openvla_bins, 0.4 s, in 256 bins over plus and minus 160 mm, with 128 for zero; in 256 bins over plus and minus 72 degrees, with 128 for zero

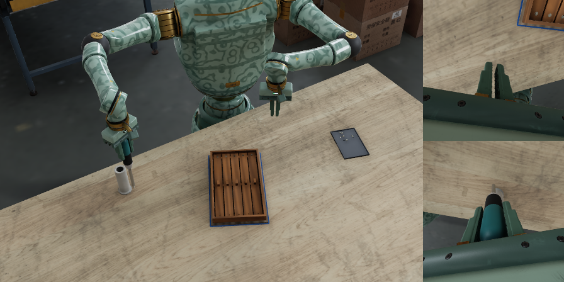R -275 36 1653, 6 72 70, -60 58 -55, 31. L 228 -104 1860, 5 71 70, -99 -4 11, 6. Base. Camera 1374, -5 -72 -69

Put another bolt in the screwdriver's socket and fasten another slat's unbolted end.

128 128 128 128 128 128 0 128 128 128 128 128 128 19 128 114 139
